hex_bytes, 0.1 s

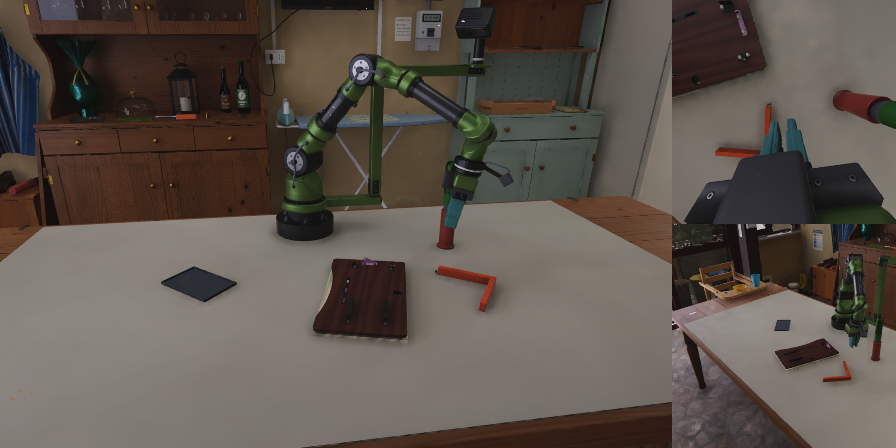R 272 382 1005, -19 98 4, 22 0 98, 11. Camera 507, 0 36 93, 100 0 0

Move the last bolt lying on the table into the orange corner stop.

8077D88258257C672AE19
